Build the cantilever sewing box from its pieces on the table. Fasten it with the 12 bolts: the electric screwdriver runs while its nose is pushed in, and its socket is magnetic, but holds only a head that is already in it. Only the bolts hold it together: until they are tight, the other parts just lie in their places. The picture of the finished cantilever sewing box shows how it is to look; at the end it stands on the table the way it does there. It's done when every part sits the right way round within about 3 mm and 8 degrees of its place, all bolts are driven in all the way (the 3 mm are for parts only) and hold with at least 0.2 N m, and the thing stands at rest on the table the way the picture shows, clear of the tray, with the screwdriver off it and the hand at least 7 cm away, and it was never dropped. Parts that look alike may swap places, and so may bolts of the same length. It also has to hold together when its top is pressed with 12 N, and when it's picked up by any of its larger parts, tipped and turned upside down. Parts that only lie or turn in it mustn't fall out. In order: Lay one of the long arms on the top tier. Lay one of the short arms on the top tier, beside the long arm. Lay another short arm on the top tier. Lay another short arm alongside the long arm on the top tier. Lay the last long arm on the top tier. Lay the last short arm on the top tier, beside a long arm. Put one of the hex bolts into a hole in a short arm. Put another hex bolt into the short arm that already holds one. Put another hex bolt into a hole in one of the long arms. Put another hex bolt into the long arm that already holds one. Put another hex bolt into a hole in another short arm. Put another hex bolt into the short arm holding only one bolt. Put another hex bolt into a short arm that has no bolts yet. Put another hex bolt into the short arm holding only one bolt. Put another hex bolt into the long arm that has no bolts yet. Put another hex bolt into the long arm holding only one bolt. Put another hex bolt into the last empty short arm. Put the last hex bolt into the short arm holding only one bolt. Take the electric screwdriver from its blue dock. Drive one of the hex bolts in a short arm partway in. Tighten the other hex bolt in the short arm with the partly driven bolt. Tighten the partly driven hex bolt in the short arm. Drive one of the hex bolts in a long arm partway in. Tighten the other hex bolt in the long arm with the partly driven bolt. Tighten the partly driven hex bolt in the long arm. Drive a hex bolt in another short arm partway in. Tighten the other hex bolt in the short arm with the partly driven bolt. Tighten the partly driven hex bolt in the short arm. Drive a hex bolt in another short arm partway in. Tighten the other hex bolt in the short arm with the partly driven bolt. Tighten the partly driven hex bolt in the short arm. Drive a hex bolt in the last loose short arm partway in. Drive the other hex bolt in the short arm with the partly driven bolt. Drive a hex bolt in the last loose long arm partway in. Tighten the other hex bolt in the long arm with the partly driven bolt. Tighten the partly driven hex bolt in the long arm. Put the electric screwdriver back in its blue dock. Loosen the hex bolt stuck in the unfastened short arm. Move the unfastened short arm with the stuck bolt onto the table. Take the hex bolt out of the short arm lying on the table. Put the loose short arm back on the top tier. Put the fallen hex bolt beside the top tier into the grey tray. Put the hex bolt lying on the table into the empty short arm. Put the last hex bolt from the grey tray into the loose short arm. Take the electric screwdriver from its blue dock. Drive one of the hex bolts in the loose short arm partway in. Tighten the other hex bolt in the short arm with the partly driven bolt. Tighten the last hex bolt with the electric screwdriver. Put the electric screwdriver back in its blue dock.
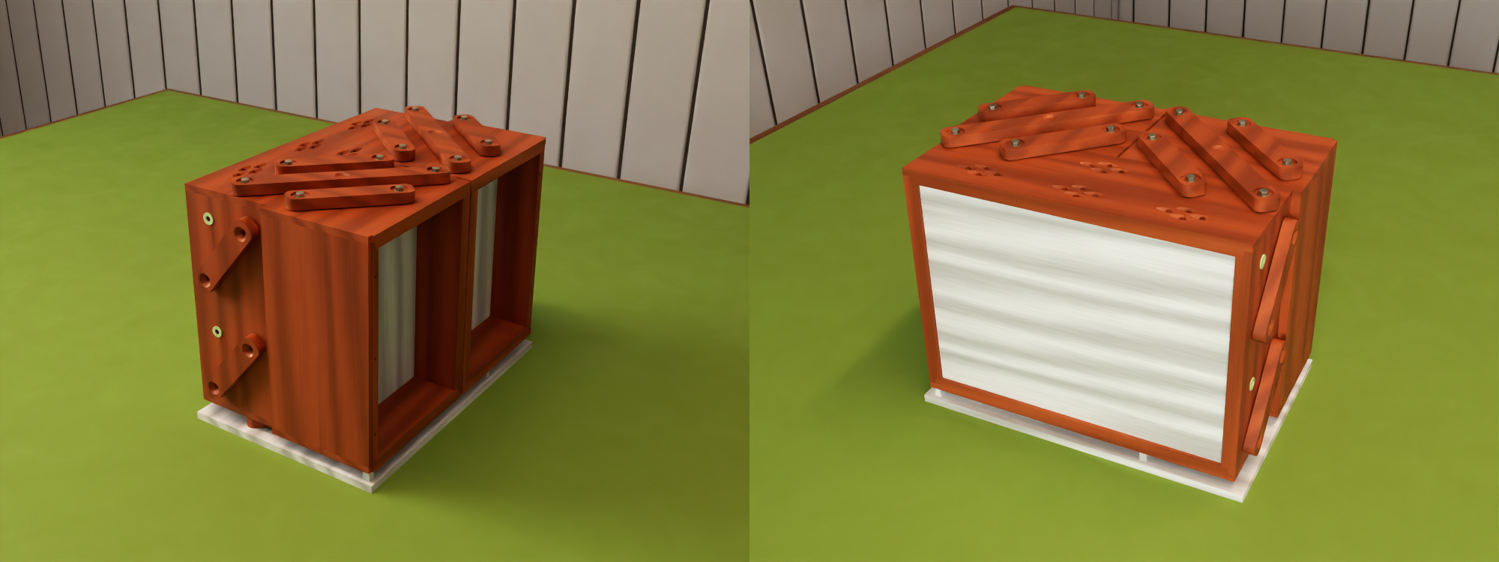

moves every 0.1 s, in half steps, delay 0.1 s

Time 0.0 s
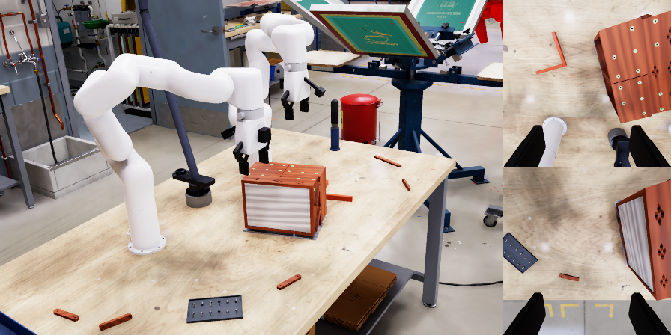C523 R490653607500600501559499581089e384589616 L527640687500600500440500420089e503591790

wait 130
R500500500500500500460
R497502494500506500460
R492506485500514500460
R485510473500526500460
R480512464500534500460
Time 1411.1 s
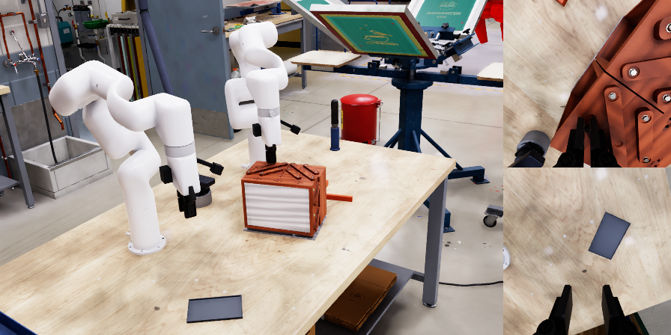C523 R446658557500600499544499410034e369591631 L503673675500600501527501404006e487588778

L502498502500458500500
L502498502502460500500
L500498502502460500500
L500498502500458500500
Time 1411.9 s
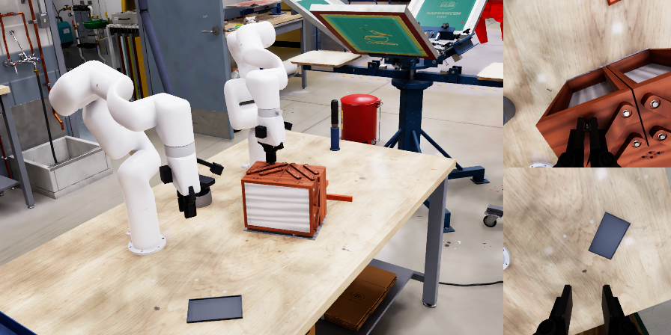C523 R446658557500600499544499410034e369591631 L503673675499600501575501434006e484588777

L500500500500460500500
L500500500500460500500
L500500500502458502500
L500500500500460502500
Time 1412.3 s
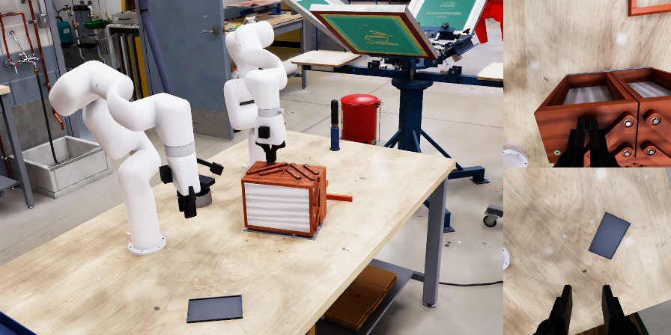C523 R446658557500600499544499410034e369591631 L504673675499600500591501458006e483588777

L500500500500460500500
L498500500500460500500
L500498500500460500500
L500498500500460500500
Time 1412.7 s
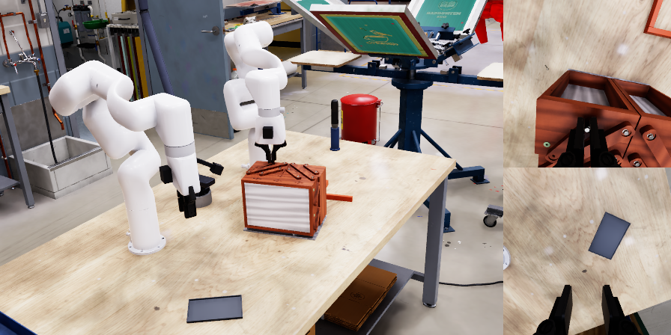C523 R446658557500600499544499410034e369591631 L504673675498600500599502486006e482588777

L498498500500458500500
L500498500500458500500
L500498500500460502500
L500498500500460502500
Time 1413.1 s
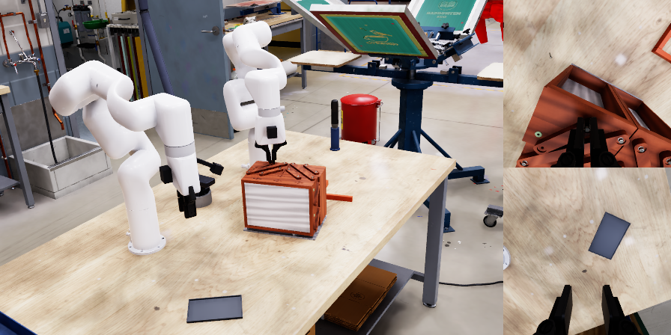C523 R446658557500600499544499410034e369591631 L504673675499600500599501515006e480588777

L500498500500460500500
L500498500500458500500
L500498500502458500500
L500498500500458502500
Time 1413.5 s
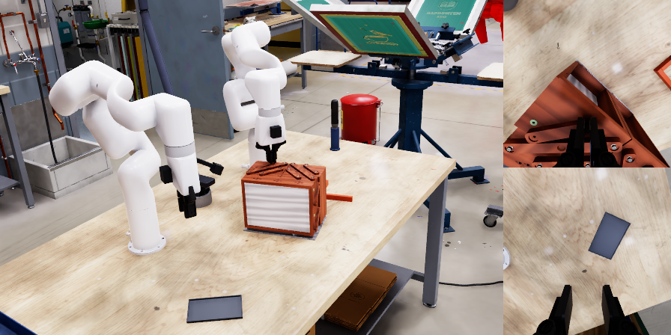C523 R446658557500600499544499410034e369591631 L504673675498600499591502542006e479589776

L500498500500460502500
L500498500500460500500
L498498498500460500500
L498498498500458500500
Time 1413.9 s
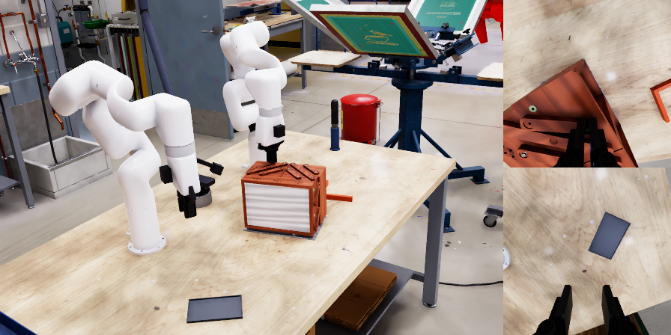C523 R446658557500600499544499410034e369591631 L504673675498600499575502566006e478589776

L500498498500460500500
L500498498500460500500
L500498498500460502500
L500496498500458502500
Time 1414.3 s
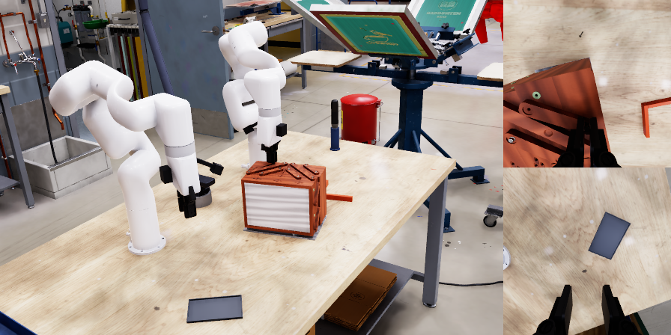C523 R446658557500600499544499410034e369591631 L504673675499600499553501585006e476589776

L500496498498458500500
L498496498498458500500
L498496498500460500500
L500496498500460500500
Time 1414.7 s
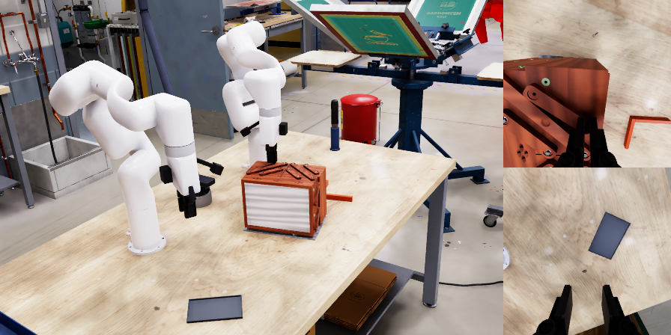C523 R446658557500600499544499410034e369591631 L504673675499600499527502596006e474589775

L500496498498460500500
L500496498498460500500
L500496498500458500500
L500496498500460502500
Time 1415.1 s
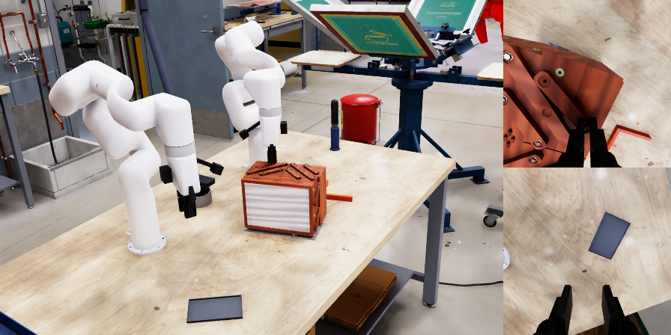C523 R446658557500600499544499410034e369591631 L504673676499600499498501600006e473590775

L502496498500460502500
L502496498498460500500
L502496498498458500500
L502496496500460500500
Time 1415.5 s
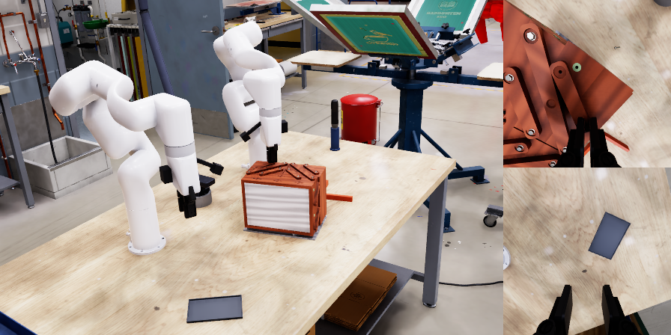C523 R446658557500600499544499410034e369591631 L504673676499600499470500595006e471590774

L502496496500460500500
L502496498498460500500
L502496498498458500500
L502496498498458500500
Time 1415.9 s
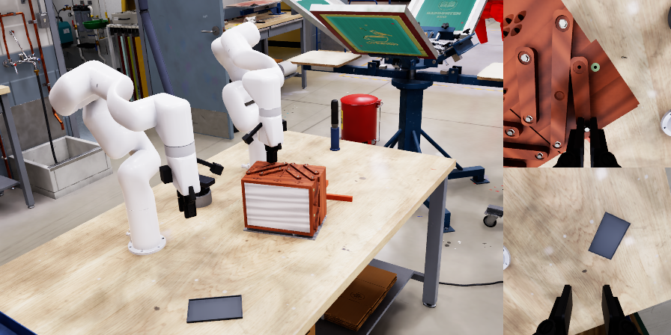C523 R446658557500600499544499410034e369591631 L504673676499600499445500583006e469591774

L502496498500458500500
L502496496500464500500
L502496496500472500500
L502496498498478500500
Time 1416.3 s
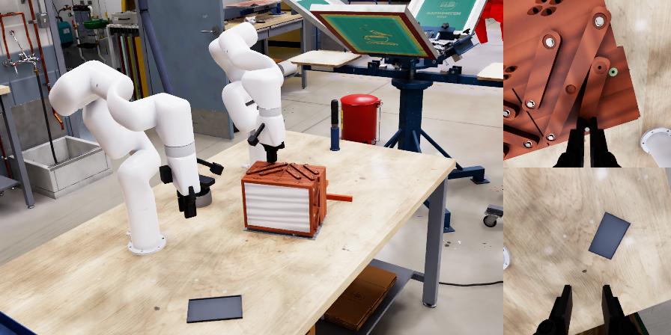C523 R446658557500600499544499410034e369591631 L504673676499600500423499564006e467592773

L504496498498480500500
L504496498498484500500
hold
hold
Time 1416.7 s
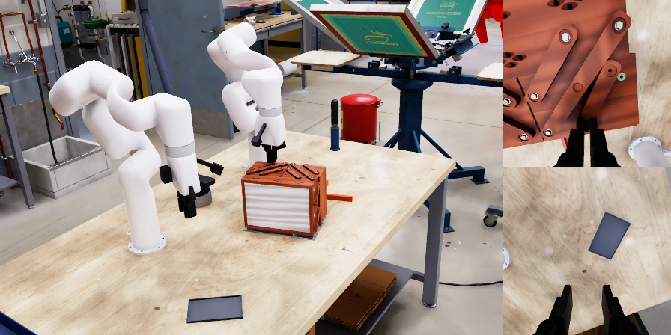C523 R446658557500600499544499410034e369591631 L504673676499600500415499553006e465592773

hold
hold
Le510496503
hold
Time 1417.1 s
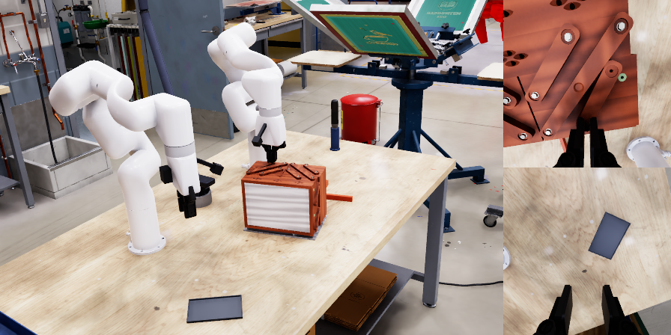C523 R446658557500600499544499410034e369591631 L504673676498600500415499552006e465592773

hold
L502494498
L502492498
hold
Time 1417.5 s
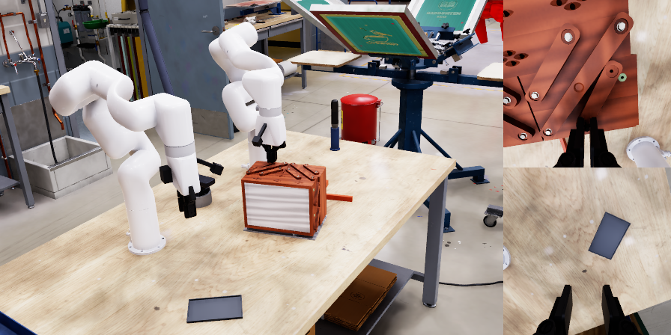C523 R446658557500600499544499410034e369591631 L504673676498600500415499552006e467592773

hold
hold
L502494498
hold
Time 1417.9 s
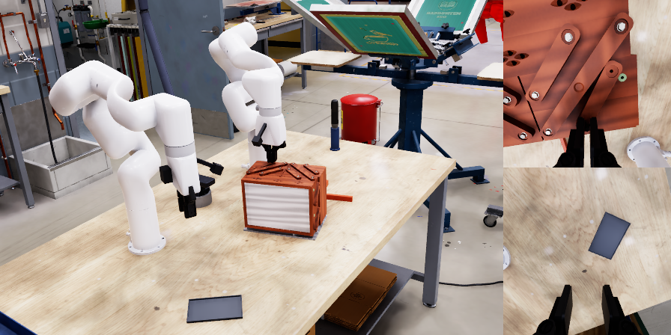C523 R446658557500600499544499410034e369591631 L504673676499600499415499552006e467592773

hold
hold
hold
hold
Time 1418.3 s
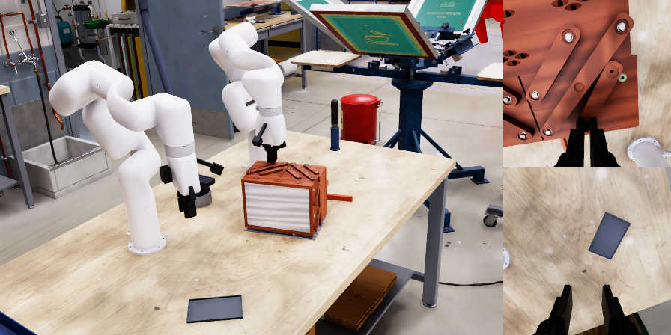C523 R446658557500600499544499410034e369591631 L504673676499600499415499552006e467592773

hold
hold
hold
hold
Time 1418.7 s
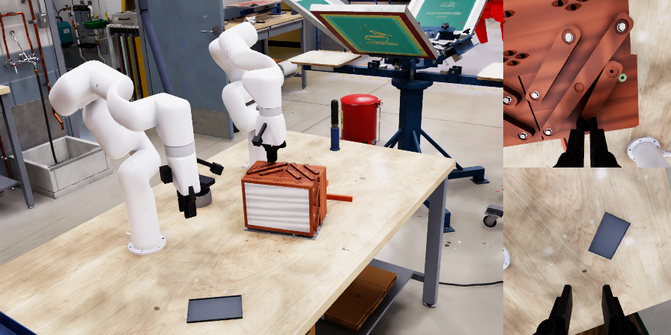C523 R446658557500600499544499410034e369591631 L504673676499600499415499552006e467592773

hold
hold
hold
hold
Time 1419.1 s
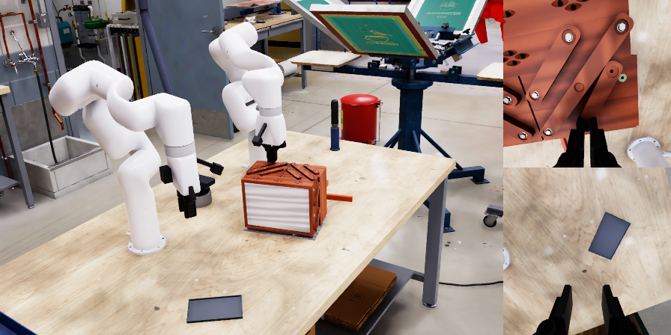C523 R446658557500600499544499410034e369591631 L504673676499600499415499552006e467592773

hold
hold
hold
hold
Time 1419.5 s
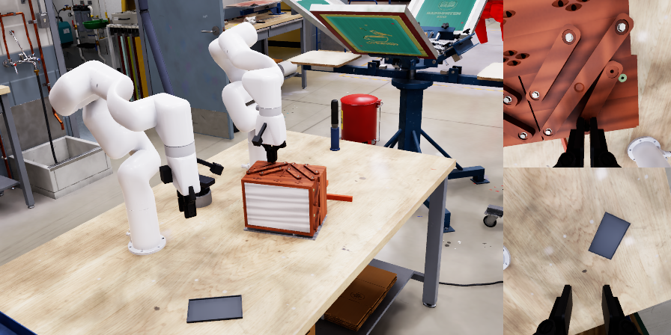C523 R446658557500600499544499410034e369591631 L504673676499600499415500552006e467592773

hold
hold
hold
hold
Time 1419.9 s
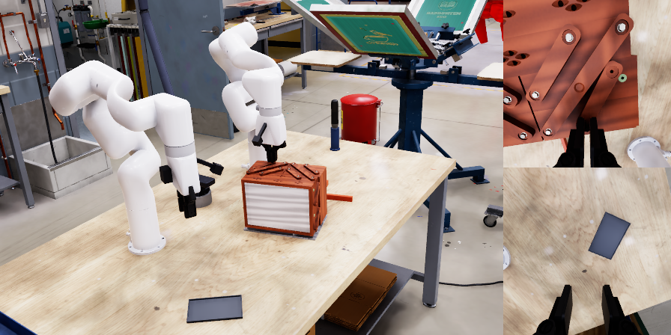C523 R446658557500600499544499410034e369591631 L504673676499600499415499552006e467592773

hold
hold
hold
hold
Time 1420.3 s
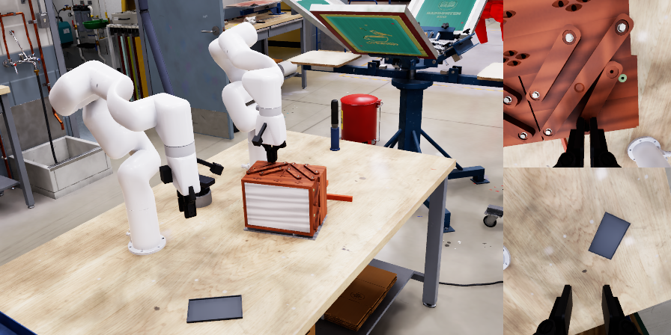C523 R446658557500600499544499410034e369591631 L504673676499600499415500552006e467592773

hold
hold
hold
hold
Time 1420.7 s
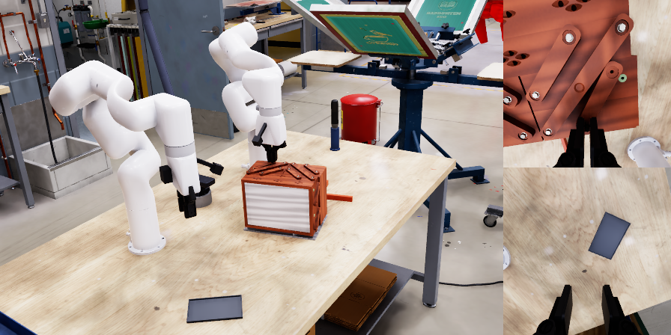C523 R446658557500600499544499410034e369591631 L504673676499600499415499552006e467592773

hold
hold
hold
hold
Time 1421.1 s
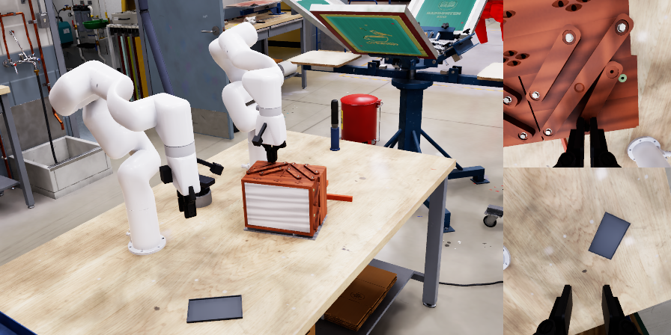C523 R446658557500600499544499410034e369591631 L504673676499600499415499552006e467592773

hold
hold
hold
hold
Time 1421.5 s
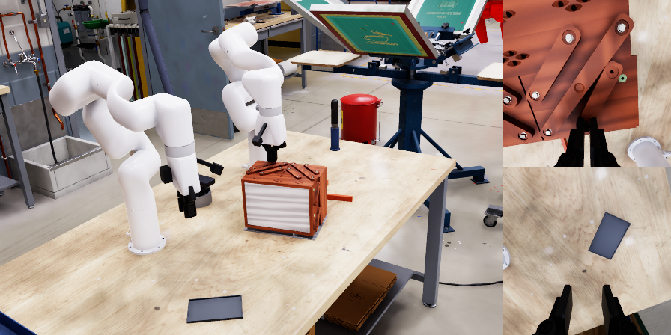C523 R446658557500600499544499410034e369591631 L504673676499600499415500552006e467592773

hold
hold
hold
hold
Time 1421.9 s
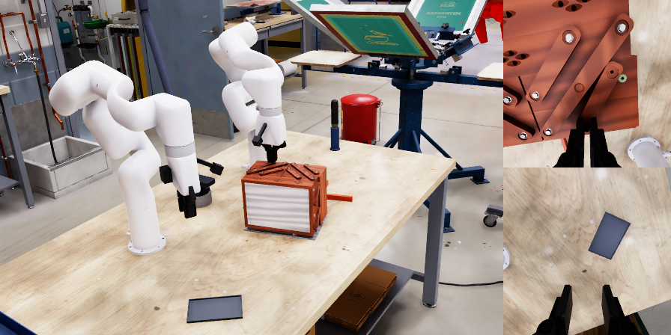C523 R446658557500600499544499410034e369591631 L504673676499600499415499552006e467592773

hold
hold
hold
hold
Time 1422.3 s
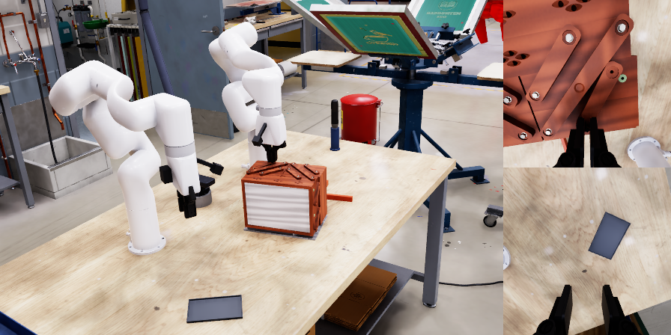C523 R446658557500600499544499410034e369591631 L504673676499600499415500552006e467592773

hold
hold
hold
hold
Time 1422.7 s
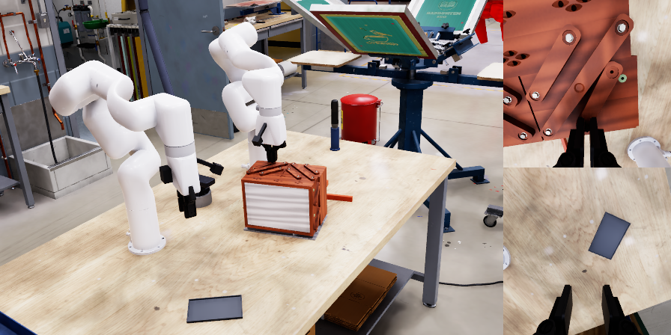C523 R446658557500600499544499410034e369591631 L504673676499600499415500552006e467592773

hold
hold
hold
hold
hold
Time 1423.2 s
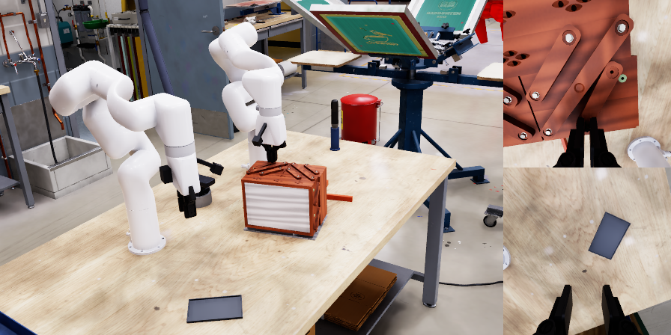C523 R446658557500600499544499410034e369591631 L504673676499600499415500552006e467592773

hold
hold
hold
hold
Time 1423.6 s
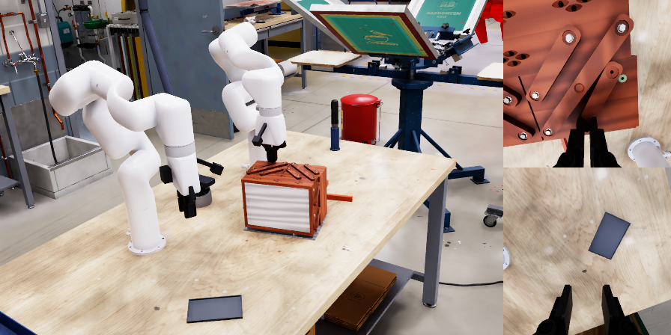C523 R446658557500600499544499410034e369591631 L504673676499600499415500552006e467592773

hold
L500498500
hold
hold
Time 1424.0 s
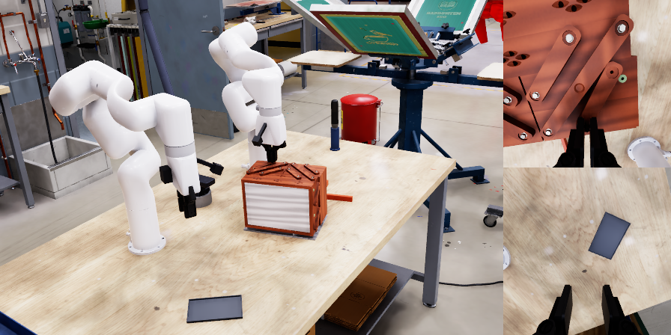C523 R446658557500600499544499410034e369591631 L504673676499600499415500552006e467592773

hold
hold
hold
hold
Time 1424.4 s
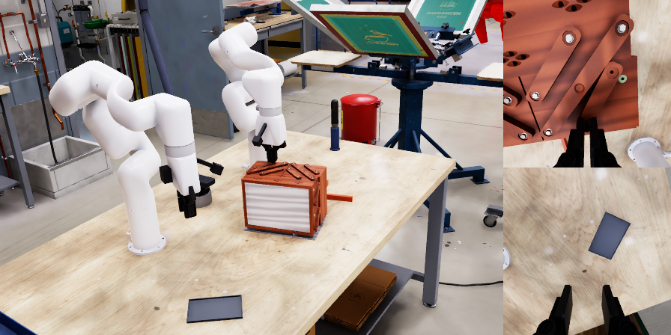C523 R446658557500600499544499410034e369591631 L504673676499600499415500552006e467592773

hold
hold
L500496498500500500515
L500496498500500500508
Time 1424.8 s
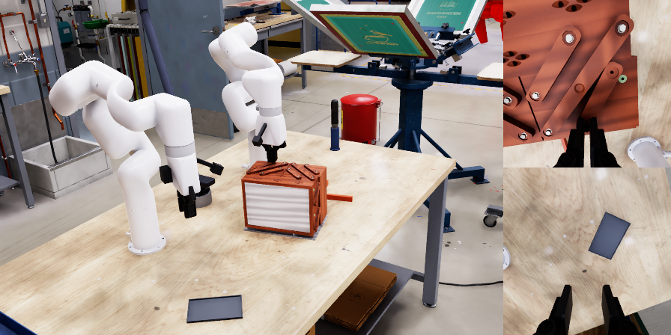C523 R446658557500600499544499410034e369591631 L504673676499600499415500552006e467592773

hold
hold
hold
hold
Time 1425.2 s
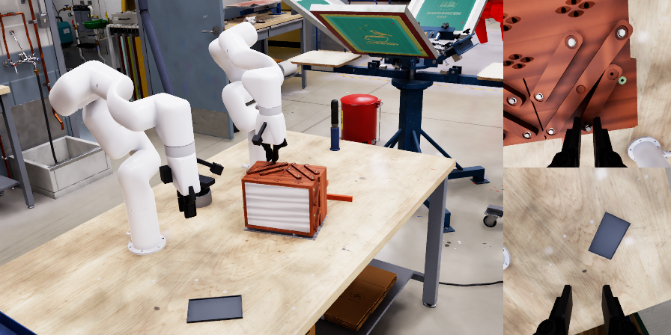C523 R446658557500600499544499410034e369591631 L504672675499600499415500552014e467592773

hold
hold
hold
hold
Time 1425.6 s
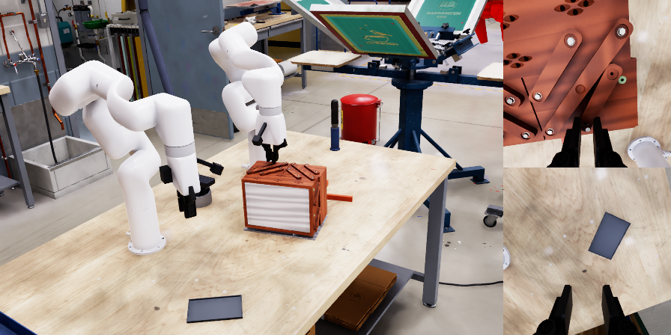C523 R446658557500600499544499410034e369591631 L504672676499600499415500552014e467592773

hold
L500502500500502500500
L500502500500510500500
L500504500500518500500
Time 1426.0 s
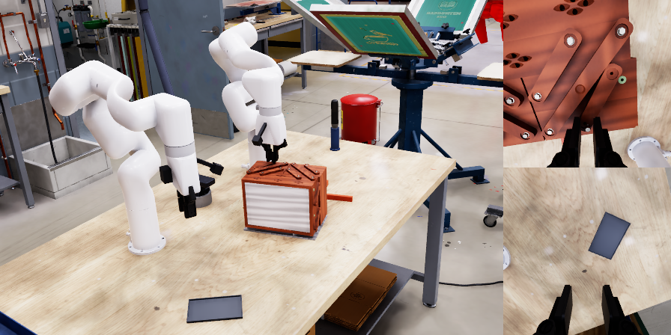C523 R446658557500600499544499410034e369591631 L504672676499600499415500553014e467592773

L500502500500528500500
L500502502500534500500
L500500500500538500500
L500500500500540500500
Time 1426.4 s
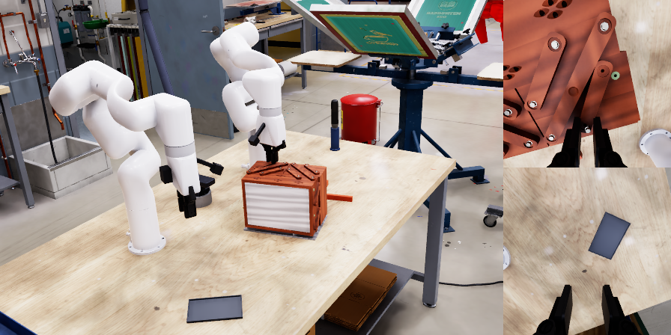C523 R446658557500600499544499410034e369591631 L504673676499600499426500567014e468591774

L500500500500540500500
L500500500500540500500
L500500500500540500500
L500498500500540500500
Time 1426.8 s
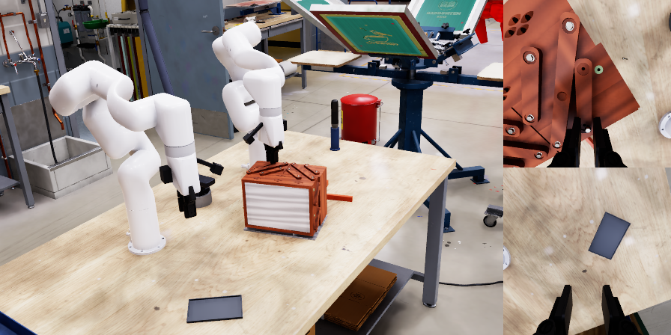C523 R446658557500600499544499410034e369591631 L504673676499600500448500585014e471590774

L500500500500540500500
L500500500500538500500
L500500500500538500500
L500500500500540500500
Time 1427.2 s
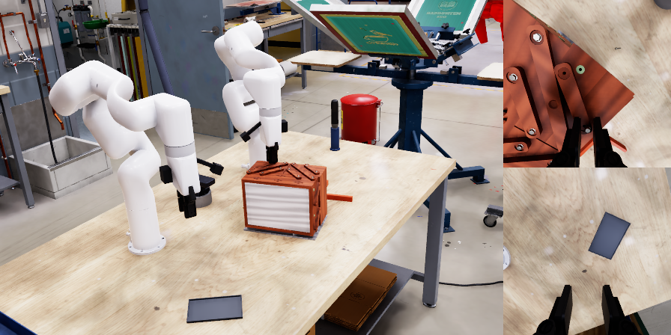C523 R446658557500600499544499410034e369591631 L504673676499600500474500596014e473590775

L500500500500540500500
L502500500500538500500
L500500500500538500500
L500500500500540500500
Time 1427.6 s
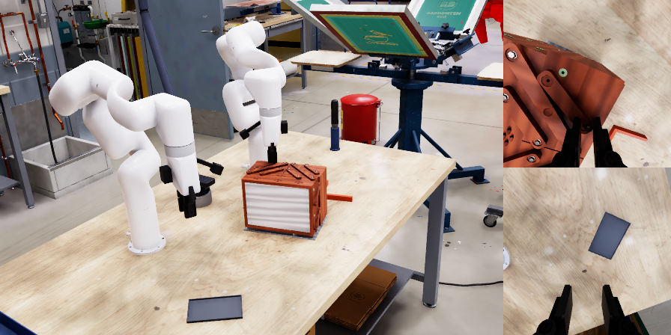C523 R446658557500600499544499410034e369591631 L505673676499600500502500600014e474589775

L500500500500540500500
L498500500500540500500
L500500500500538500500
L500500500500540500500
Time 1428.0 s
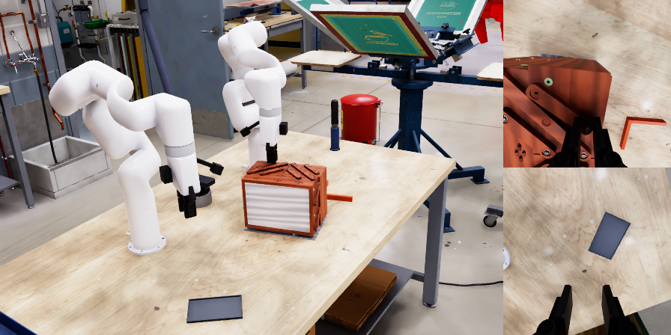C523 R446658557500600499544499410034e369591631 L504673676499600500530500595014e476589775

L500500500500538500500
L500498500500540500500
L502500500500540500500
L500500500500540500500
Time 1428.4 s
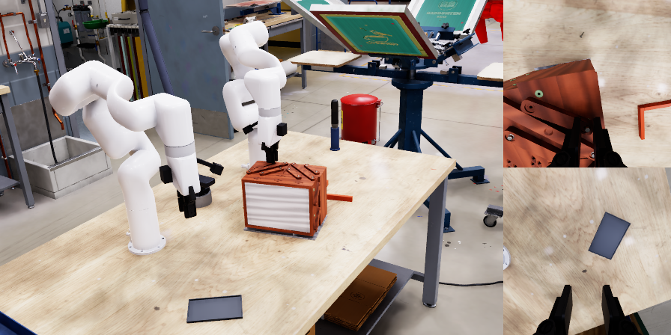C523 R446658557500600499544499410034e369591631 L505673676499600501555500583014e478589776

L498500500500540500500
L502500502500540500500
L500502500500540500500
L500500500500538500500
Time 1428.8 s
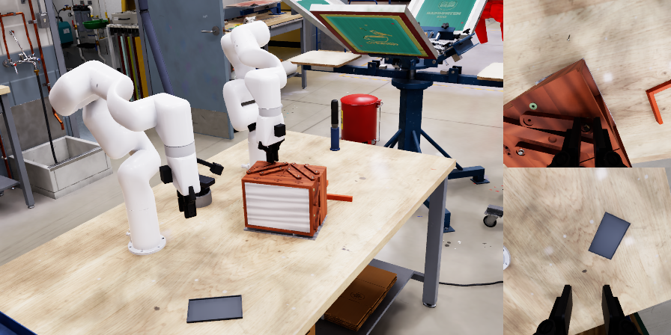C523 R446658557500600499544499410034e369591631 L505673676499600501577500564014e479589776

L500500500500538500500
L500500500500540500500
L500500500500540500500
L500500500500538500500
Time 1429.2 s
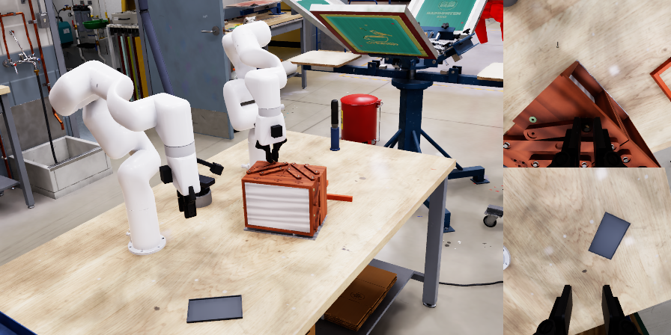C523 R446658557500600499544499410034e369591631 L505673675500600501592500540014e480588776

L500500500500540500500
L500500500500540500500
L500500500500540500500
L500500500500538500500
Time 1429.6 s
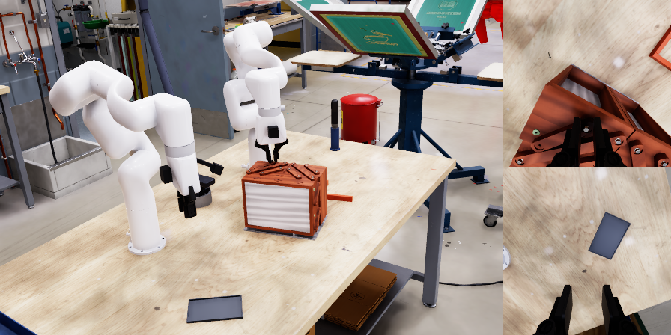C523 R446658557500600499544499410034e369591631 L505673675500600501599500513014e481588777

L500500500500540500500
L500500500500540500500
L500500500500540500500
L500500500500538500500
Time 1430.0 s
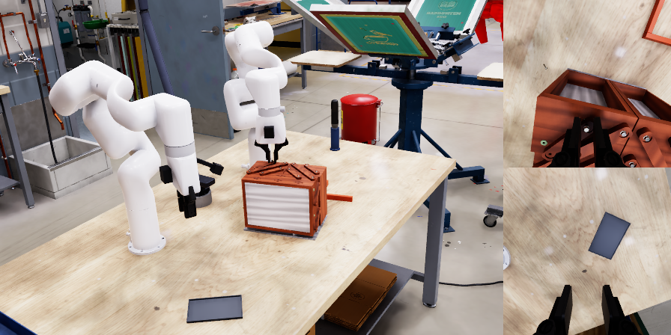C523 R446658557500600499544499410034e369591631 L505673675500600501599500484014e483588777

L500500500500538500500
L500500500500540500500
L498500500500540500500
L502500500500540500500
